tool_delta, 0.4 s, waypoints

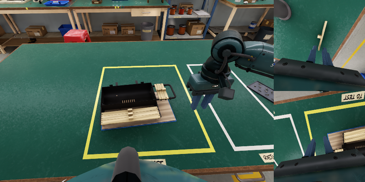R 213 356 285, 0 100 -5, -99 0 -14, 27. L -752 452 153, 0 100 0, 19 0 -98, 20. Base. Camera 491, 0 71 71, 100 0 0

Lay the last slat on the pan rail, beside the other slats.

R508446489500495500500 L499501520500500500500 B500500500
